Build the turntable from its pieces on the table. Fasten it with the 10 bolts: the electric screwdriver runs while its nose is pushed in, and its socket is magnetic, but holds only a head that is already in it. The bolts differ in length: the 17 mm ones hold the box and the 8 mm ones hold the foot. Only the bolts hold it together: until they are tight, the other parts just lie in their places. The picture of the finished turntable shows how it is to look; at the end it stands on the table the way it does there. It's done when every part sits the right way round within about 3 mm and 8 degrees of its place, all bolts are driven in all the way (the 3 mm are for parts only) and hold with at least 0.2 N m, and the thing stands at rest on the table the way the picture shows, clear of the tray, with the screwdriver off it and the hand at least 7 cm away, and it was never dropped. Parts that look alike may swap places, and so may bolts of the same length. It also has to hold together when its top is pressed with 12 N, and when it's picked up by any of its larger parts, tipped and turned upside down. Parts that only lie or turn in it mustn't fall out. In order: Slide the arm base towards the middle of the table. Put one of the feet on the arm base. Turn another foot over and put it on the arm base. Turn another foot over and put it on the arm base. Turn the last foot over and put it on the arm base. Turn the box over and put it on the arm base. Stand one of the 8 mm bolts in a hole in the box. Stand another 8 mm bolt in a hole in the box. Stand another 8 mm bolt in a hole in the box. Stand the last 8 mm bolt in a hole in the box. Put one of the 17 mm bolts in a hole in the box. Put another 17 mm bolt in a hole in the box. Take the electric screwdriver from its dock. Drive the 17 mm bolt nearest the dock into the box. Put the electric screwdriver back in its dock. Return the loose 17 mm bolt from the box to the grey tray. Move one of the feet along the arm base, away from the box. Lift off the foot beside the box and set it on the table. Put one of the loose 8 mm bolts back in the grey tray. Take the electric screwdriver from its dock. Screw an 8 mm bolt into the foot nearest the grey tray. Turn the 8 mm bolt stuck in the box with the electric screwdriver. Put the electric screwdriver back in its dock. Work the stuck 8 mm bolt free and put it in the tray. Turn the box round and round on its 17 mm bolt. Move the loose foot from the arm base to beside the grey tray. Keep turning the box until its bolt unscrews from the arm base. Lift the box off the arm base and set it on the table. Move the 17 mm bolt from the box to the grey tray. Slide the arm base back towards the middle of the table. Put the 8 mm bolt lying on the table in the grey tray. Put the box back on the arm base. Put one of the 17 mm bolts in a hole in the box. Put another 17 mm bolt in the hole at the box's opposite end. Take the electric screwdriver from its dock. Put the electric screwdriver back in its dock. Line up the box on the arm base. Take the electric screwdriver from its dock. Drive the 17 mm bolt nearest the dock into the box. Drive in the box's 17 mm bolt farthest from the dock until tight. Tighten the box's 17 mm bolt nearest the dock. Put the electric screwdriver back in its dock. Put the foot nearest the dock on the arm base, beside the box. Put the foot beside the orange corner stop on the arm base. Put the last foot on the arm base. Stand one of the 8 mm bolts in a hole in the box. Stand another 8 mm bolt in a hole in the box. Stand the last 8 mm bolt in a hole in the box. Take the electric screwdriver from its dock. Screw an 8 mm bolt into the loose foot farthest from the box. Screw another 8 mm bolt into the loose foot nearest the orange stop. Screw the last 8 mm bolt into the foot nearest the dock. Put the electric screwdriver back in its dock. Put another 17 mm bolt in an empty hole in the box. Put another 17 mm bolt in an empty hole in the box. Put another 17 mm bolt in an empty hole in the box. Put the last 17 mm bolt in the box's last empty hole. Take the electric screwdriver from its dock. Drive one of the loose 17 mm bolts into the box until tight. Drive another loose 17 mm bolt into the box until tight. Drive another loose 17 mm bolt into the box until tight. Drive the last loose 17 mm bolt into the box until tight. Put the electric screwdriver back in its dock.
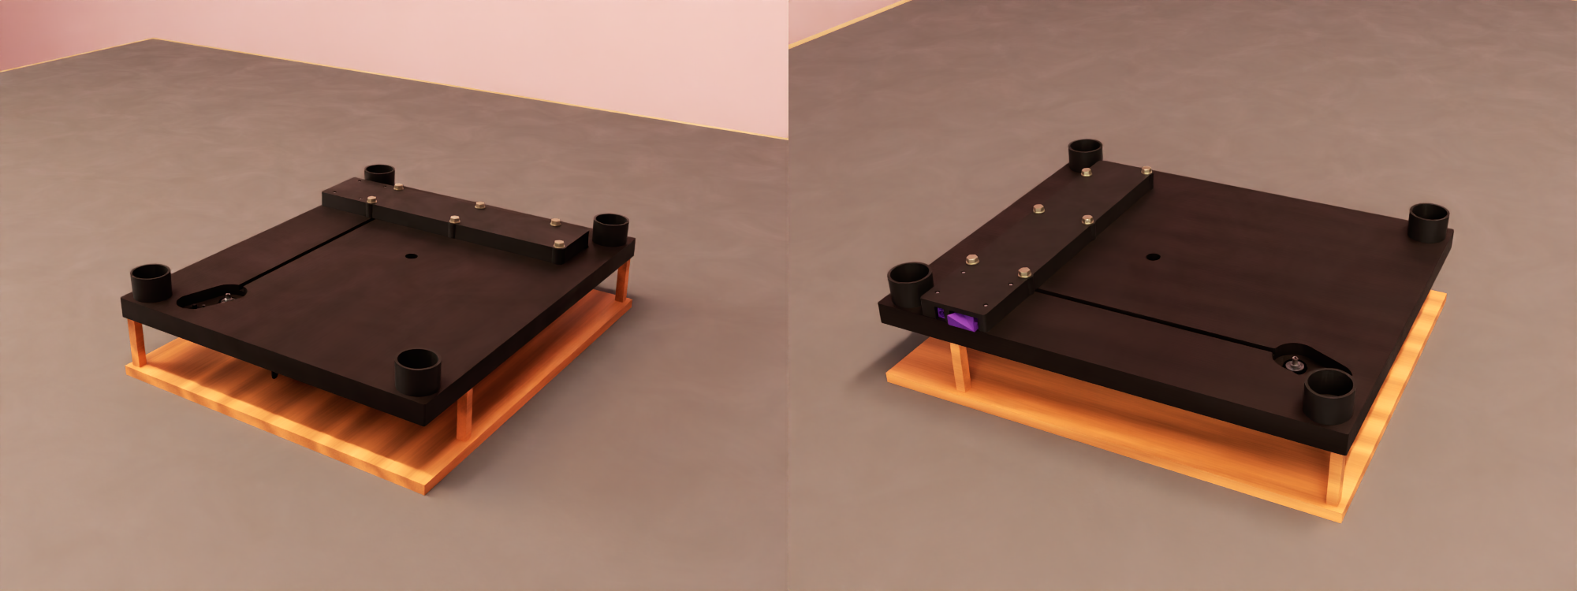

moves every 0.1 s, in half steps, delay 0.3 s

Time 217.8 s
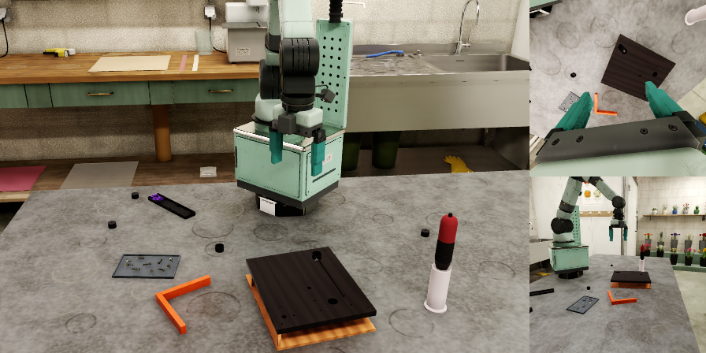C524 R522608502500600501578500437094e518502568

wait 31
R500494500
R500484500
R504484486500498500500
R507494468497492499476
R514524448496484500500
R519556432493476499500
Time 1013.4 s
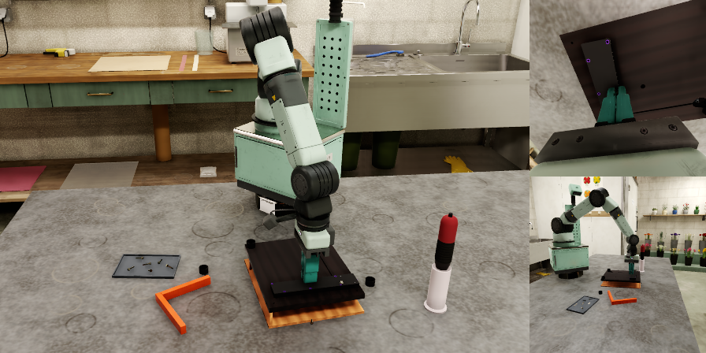C524 R529665480498600500479500598006e506543527

hold
R500502500500500500500
hold
hold
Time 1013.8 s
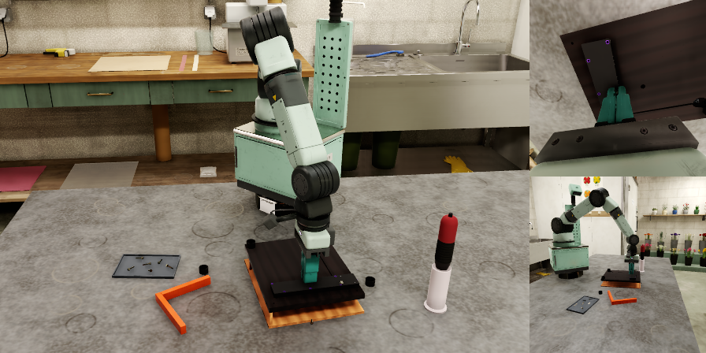C524 R529665480498600500479500598006e506543527

hold
R500502500501500502500
R500502500500500504500
hold
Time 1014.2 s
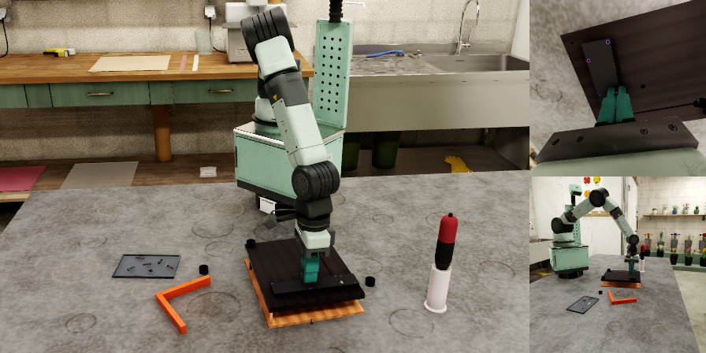C524 R529665480498600500479500598006e507543527

hold
hold
hold
hold
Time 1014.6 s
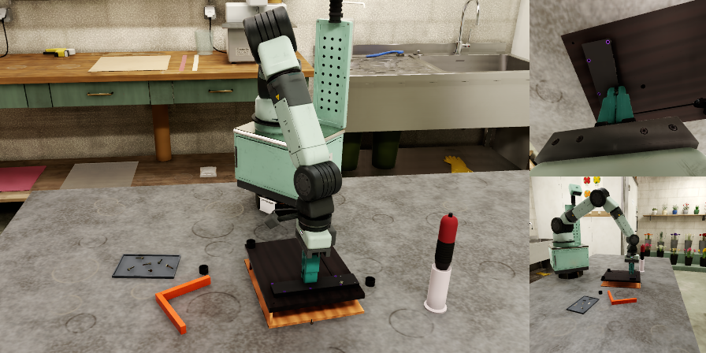C524 R529665480496600500479499598006e508543527

hold
hold
hold
hold
hold
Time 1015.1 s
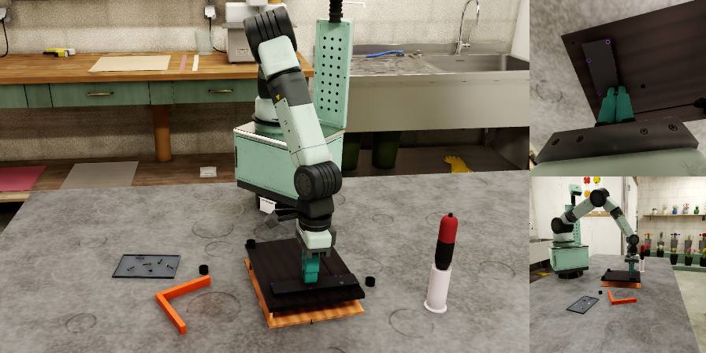C524 R529665480496600500479500598006e508543527

hold
hold
hold
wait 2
R501502502499500503500
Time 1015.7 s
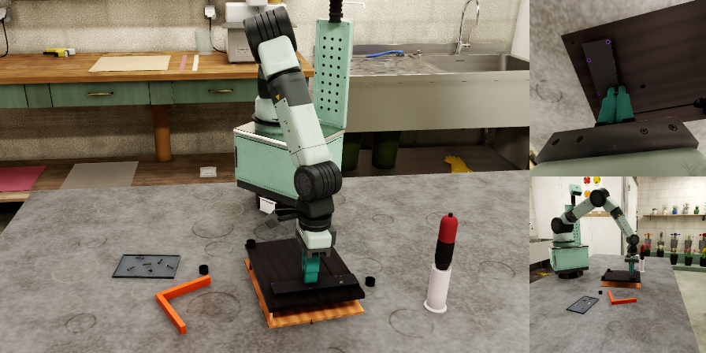C524 R529665480496600500479499598006e508543527

R501502502500500504500
hold
hold
hold
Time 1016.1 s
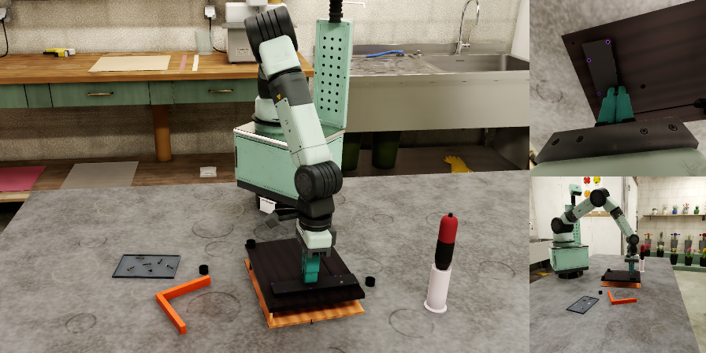C524 R529665480495600499479500598006e509542527

hold
hold
hold
hold
hold
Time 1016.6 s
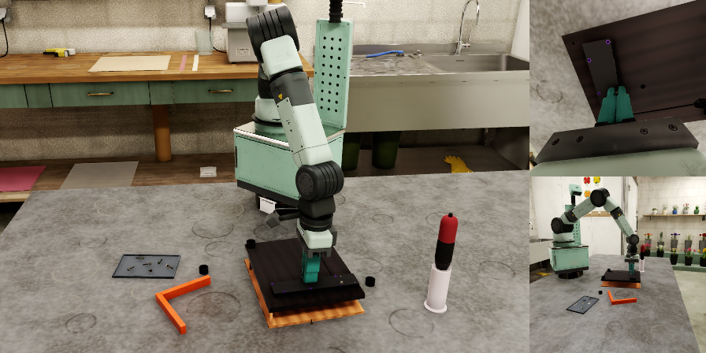C524 R529665480495600499479500598006e509543527

hold
hold
hold
hold
hold
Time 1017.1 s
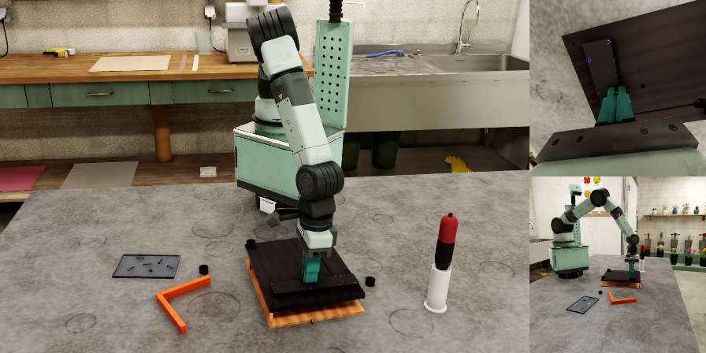C524 R529665480494600499479499598006e510543527

hold
hold
hold
R500502500499500503500
R500502500500500504500
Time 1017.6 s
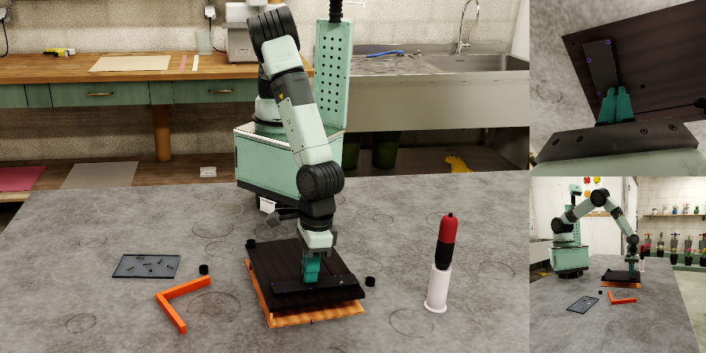C524 R530665480494600499479499598006e510543527

hold
hold
R500502500499500503500
hold
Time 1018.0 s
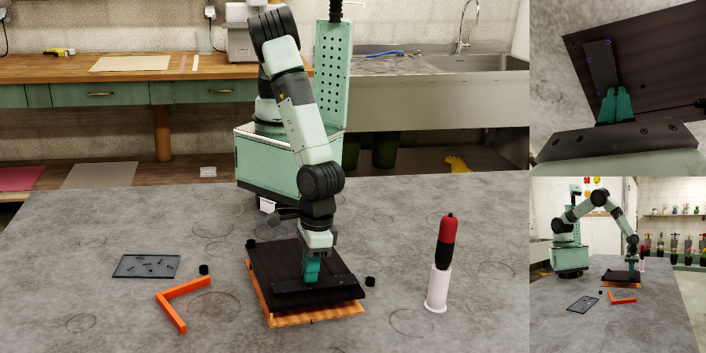C524 R530665480493600499479499598006e510542527

hold
hold
hold
hold
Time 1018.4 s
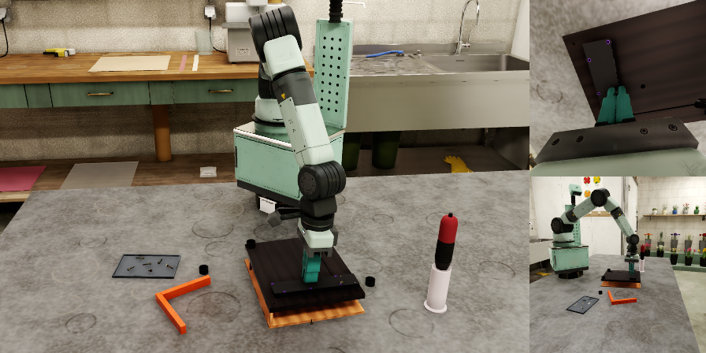C524 R530665480493600499479500598006e511542527

hold
hold
hold
hold
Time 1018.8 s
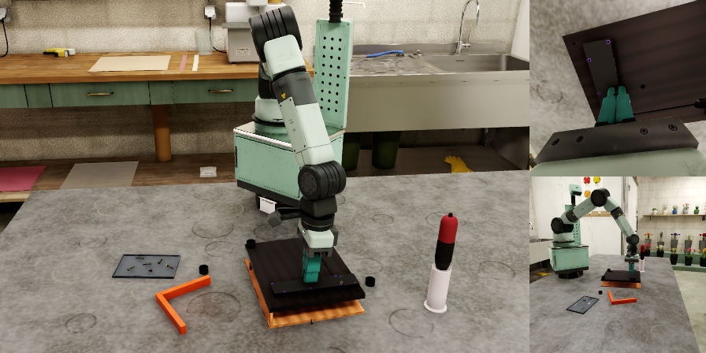C524 R530665480493600499479500598006e511542527

hold
hold
hold
hold
hold
